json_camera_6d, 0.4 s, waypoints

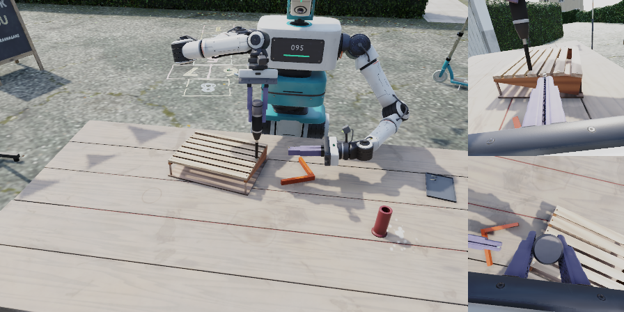R 80 -129 1308, -1 97 23, -100 -3 8, 36. L 214 -18 1412, -98 0 18, 15 -55 82, 2. Base. Camera 875, 0 -83 -56
{"right": {"position": [0.080, -0.129, 1.308], "rotation": [-0.083, 0.227, -0.970, -0.996, -0.029, 0.079], "gripper": 0.036}, "left": {"position": [0.214, -0.018, 1.412], "rotation": [-0.105, -0.832, -0.544, 0.151, -0.554, 0.819], "gripper": 0.002}, "base": [0.000, 0.000, 0.000]}

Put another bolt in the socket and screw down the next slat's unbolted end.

{"right": {"position": [0.083, -0.139, 1.303], "rotation": [-0.089, 0.232, -0.969, -0.996, -0.036, 0.083], "gripper": 0.020}, "left": {"position": [0.214, -0.018, 1.412], "rotation": [-0.105, -0.832, -0.544, 0.151, -0.554, 0.819], "gripper": 0.000}, "base": [0.000, 0.000, 0.000]}
